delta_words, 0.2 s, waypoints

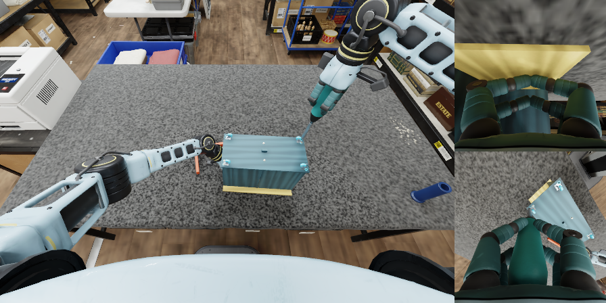R 255 354 368, -1 100 1, -71 -1 -70, 7, tips 22 -11 128, 19 12 129, -19 6 127, -19 -8 128. L 60 686 344, 66 75 -4, 6 0 100, 0, tips 19 6 106, 19 -5 106, -19 -6 108, -19 6 108. Base. Head 0 58. Camera 1459, 0 85 53, 100 0 0

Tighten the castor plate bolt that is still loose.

R left 1 down 2 away 2 tipaway 0 close 7t497521489i500467478m500474480r500529479 L left 2 down 6 near 1 tipaway 0t500498500i500504499m500504497r500496497 B500500500
